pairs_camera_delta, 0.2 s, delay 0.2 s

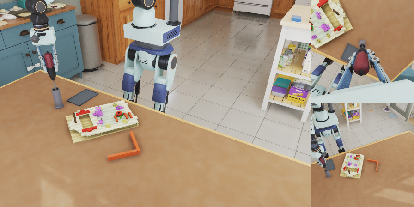R -497 -174 1283, 0 84 54, -97 13 -19, 34. Base. Camera 773, 0 -84 -54

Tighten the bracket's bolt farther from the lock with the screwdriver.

position x=+0 y=-30 z=-18 grip=-34 | base forward=+0 left=+0 turn_left=+0.0
